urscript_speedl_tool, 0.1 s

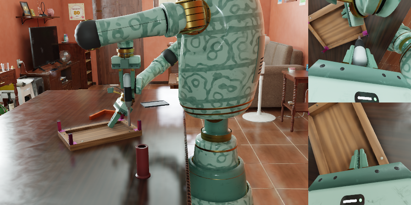R -207 457 1356, -55 81 -19, -31 1 95, 4. L -116 260 1265, 0 100 2, 100 0 -7, 32. Base. Camera 483, -1 26 97, 100 3 0

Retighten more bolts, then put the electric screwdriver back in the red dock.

speedl(in_tool([0.000, 0.000, 0.000, 0.00, 0.00, 0.00]), a=5) # right
rq_move(239) # right
speedl(in_tool([0.000, 0.000, 0.000, 0.00, 0.00, 0.00]), a=5) # left
rq_move(203) # left
set_base([0.000, 0.000, 0.00])
